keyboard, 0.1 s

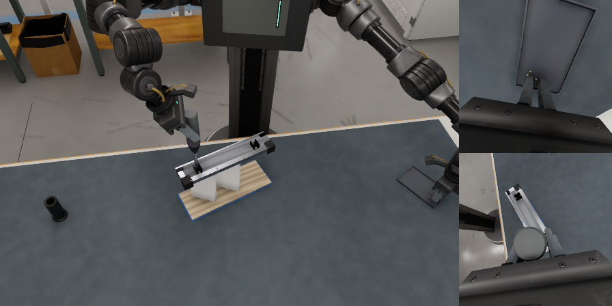R -90 751 667, 51 86 6, 15 -2 -99, 37. L 700 1082 673, 0 100 0, 78 0 63, 12. Base. Camera 1099, 0 78 62, 100 -1 0

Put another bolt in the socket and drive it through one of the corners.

R> a1 f1 x10
